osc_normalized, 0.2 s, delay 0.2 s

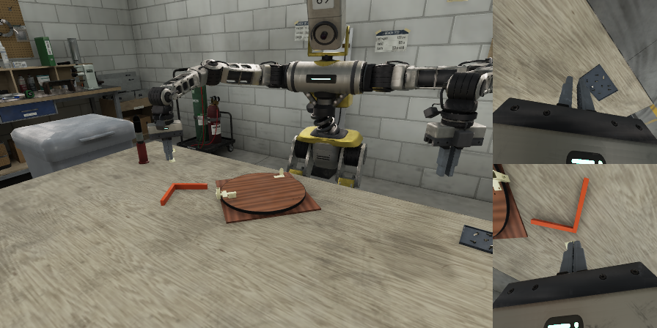R 575 -393 132, 0 0 -100, 78 -63 0, 0. L 439 428 171, 1 0 -100, -45 89 -1, 10. Base. Camera 1275 342 481, -80 -48 -37, -50 87 -4

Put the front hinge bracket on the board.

[-0.007, 0.054, -0.004, 0.000, 0.000, 0.041, 1.00, -0.003, 0.001, 0.000, 0.000, 0.000, 0.000, 0.82, 0.000, 0.000, 0.000]
